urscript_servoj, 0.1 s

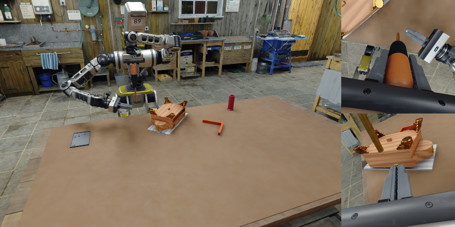R joints 21 58 -42 113 -51 35 -70, 408 -96 878, 26 95 -20, 95 -28 -12, 2. L joints 116 2 -87 75 -65 100 76, 403 -57 1077, 0 0 -100, 0 -100 0, 33. Torso joints 343. Base. Camera 1610 -195 1407, -86 25 -44, 29 96 0
servoj([0.3693, 1.0083, -0.7251, 1.9639, -0.8818, 0.6135, -1.2295]) # right
rq_move(251) # right
servoj([2.0242, 0.0368, -1.5176, 1.3159, -1.1422, 1.7406, 1.3303]) # left
rq_move(178) # left
set_torso([0.343])
set_base([0.000, 0.000, 0.0000])

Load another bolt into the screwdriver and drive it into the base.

servoj([0.3570, 0.9506, -0.7169, 1.9715, -0.9149, 0.5986, -1.3245]) # right
rq_move(254) # right
servoj([2.0259, 0.0363, -1.5165, 1.3148, -1.1412, 1.7424, 1.3304]) # left
rq_move(254) # left
